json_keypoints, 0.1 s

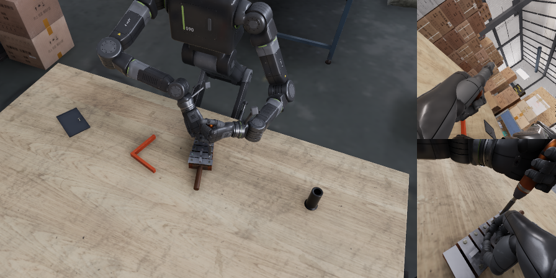R 373 160 54, -18 18 -97, 69 72 0, 0, tips 18 40 105, 20 50 107, 7 45 64, -10 42 57, -22 41 52. L 450 160 225, -8 -98 16, -99 6 -10, 0, tips 69 -94 79, 22 -33 69, 5 -29 60, -12 -28 58, -29 -50 72. Base. Camera 1167 517 1083, -58 -25 -77, -40 91 1
{"right": {"points": [395.0, 138.7, 169.9, 366.0, 152.6, 53.9, 379.9, 167.0, 53.9], "thumb": [17.6, 39.7, 104.8], "index": [20.0, 50.2, 107.2], "middle": [6.6, 44.7, 64.4], "ring": [-10.5, 42.0, 57.3], "little": [-21.6, 41.3, 52.1]}, "left": {"points": [459.7, 278.2, 205.1, 440.1, 160.8, 223.6, 460.0, 159.5, 225.7], "thumb": [68.6, -93.7, 79.1], "index": [21.6, -32.7, 69.2], "middle": [4.9, -29.2, 60.5], "ring": [-11.6, -27.7, 58.2], "little": [-29.4, -49.8, 72.5]}, "base": [0.0, 0.0, 0.000]}

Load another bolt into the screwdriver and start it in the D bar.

{"right": {"points": [395.2, 138.7, 169.9, 366.2, 152.7, 53.8, 380.1, 167.1, 53.8], "thumb": [18.0, 41.8, 103.7], "index": [20.4, 47.7, 105.9], "middle": [6.6, 44.3, 64.5], "ring": [-10.7, 42.3, 57.0], "little": [-21.1, 41.0, 52.3]}, "left": {"points": [459.7, 278.4, 205.4, 440.0, 161.1, 223.9, 459.9, 159.8, 226.0], "thumb": [64.4, -95.9, 79.6], "index": [22.2, -35.0, 64.0], "middle": [5.1, -32.7, 58.2], "ring": [-11.7, -30.5, 54.5], "little": [-29.4, -49.8, 71.7]}, "base": [-0.1, 0.2, 0.000]}
